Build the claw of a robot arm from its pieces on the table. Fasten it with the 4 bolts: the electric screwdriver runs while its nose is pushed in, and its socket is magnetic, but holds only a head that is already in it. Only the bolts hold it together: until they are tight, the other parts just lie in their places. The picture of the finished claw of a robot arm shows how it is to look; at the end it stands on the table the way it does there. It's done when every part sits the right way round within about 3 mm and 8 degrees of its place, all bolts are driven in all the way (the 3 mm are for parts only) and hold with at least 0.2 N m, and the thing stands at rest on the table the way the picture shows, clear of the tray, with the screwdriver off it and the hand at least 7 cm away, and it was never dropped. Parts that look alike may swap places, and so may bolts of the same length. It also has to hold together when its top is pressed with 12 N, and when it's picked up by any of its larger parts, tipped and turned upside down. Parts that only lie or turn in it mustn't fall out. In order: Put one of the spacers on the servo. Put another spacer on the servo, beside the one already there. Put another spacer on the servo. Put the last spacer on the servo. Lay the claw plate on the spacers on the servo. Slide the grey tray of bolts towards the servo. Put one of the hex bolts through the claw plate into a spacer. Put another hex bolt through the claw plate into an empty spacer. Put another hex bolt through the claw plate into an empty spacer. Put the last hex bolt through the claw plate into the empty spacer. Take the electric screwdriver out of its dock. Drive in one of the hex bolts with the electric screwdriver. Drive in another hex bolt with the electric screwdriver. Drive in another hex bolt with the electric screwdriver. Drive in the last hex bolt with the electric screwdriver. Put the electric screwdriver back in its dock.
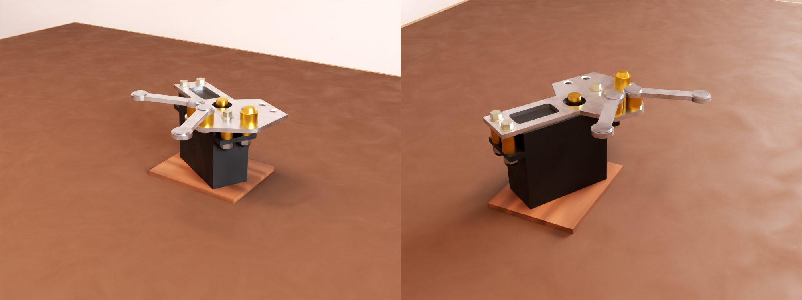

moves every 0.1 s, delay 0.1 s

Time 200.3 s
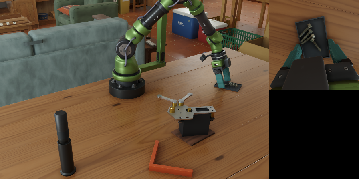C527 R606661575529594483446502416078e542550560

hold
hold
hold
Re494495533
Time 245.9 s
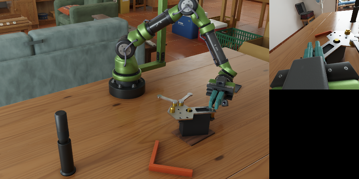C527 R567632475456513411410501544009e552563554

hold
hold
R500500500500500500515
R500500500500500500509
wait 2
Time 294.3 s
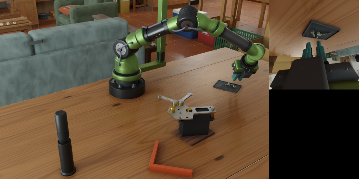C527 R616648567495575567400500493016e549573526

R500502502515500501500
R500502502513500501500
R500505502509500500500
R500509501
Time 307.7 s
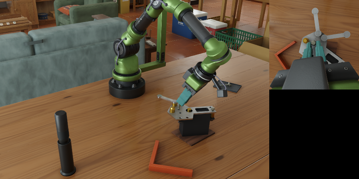C527 R539629477461588527559501581014e524550523

hold
hold
Re504501502
hold
hold
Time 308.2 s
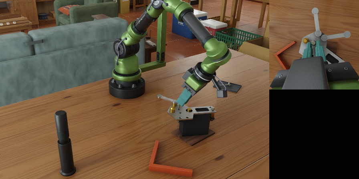C527 R539630477461588527559501581014e525551524

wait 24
R500502500
R500503500
R500503500
R500502500
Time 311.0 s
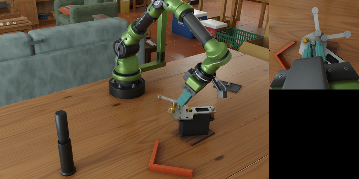C527 R539630477461588527559501581014e525551524

R500503500
R500504500
R500504500
R500504500
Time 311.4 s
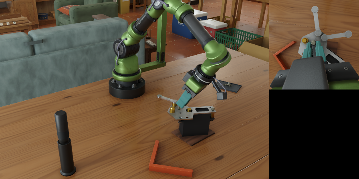C527 R539632477461588527559501581014e525551523

R500504500
R500504500
R500505500
R500505500
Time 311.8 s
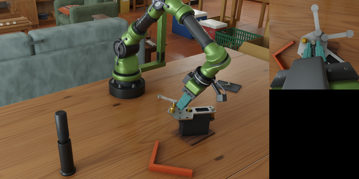C527 R539634477461588527559501581014e526552523

R500505500
hold
R499501500
hold
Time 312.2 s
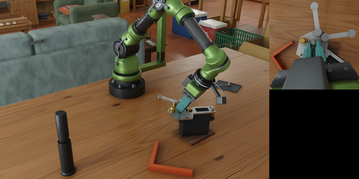C527 R539635477461588527559501581014e526552522

R500500500
Re511503507
hold
hold
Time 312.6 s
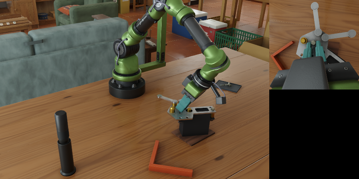C527 R539635477461588527559501581014e529553524

hold
R500500500500500500514
R500500500500500500504
hold
hold
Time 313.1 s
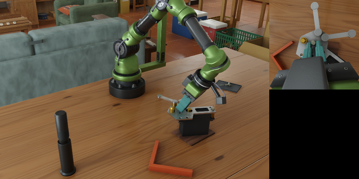C527 R539635477461588527559501581028e529553524

hold
hold
hold
hold
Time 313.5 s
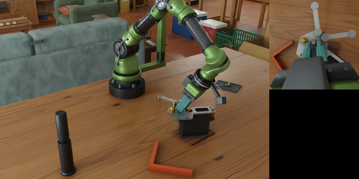C527 R539635477461588527559501581018e529553524

hold
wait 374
R500497500
R500492500
R501486501500499500500
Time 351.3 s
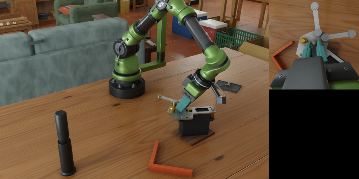C527 R539634477461588527559501581018e528552525

R503479504500496499500
R509481511499492498503
R518492522498487497500
R523502529498483497500
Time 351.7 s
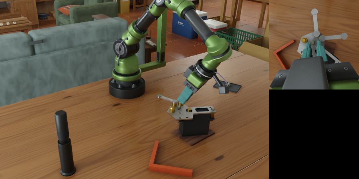C527 R542627481461589523552501586018e527547531

R524506529499482497496
R524506527499482496500
R523506527499482496500
R522507526499482496500
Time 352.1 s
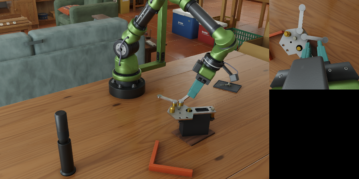C527 R554630495462592508523501597015e526543540

R521507525499482496500
R521507525500483495500
R521506524501483495500
R521506524501482496500
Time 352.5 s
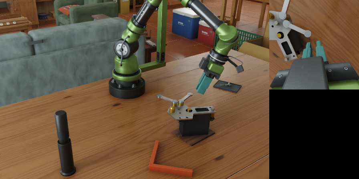C527 R562632505467594499499501600015e525541545

R521507525500482496500
R520507525501482495500
R520506524501482495500
R521506524501483496500
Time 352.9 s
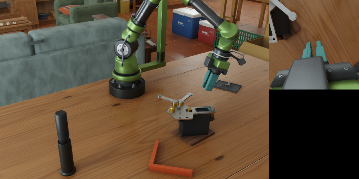C527 R571635516474596492471500596015e525540549

R521506524502483496500
R520506523502482496500
R520506524502482496500
R521507525503482497500
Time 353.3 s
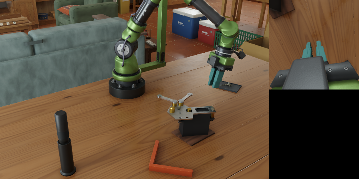C527 R580638526483598488447501585015e527541552

R521507525503482497500
R521506525503482496500
R521506525504482497500
R521507526504482497500
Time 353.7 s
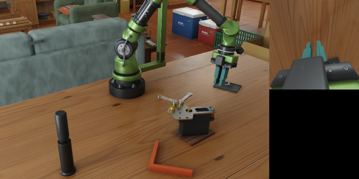C527 R589641538491599489425500567015e530543553

R522508528503483497500
R522508529503483498500
R523508529504482498500
R523510529505482498500
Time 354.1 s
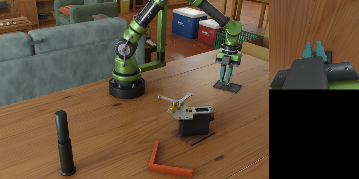C527 R600645552497600493409500541015e536546555

R523511530505483498500
R522512528504484499500e518515499
R519514525503486499500
R513514518502490499500
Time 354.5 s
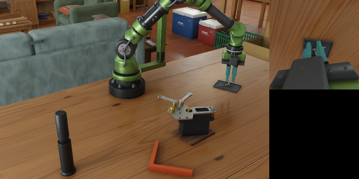C527 R609650563499600498402500520015e544553555

R507513510
R502509503
R500504500
hold
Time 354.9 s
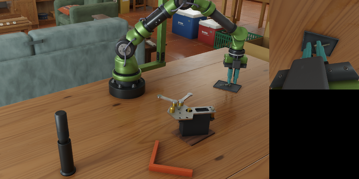C527 R612654567500600499401500513015e546556556

hold
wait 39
R500501500
R500504500
R500506500
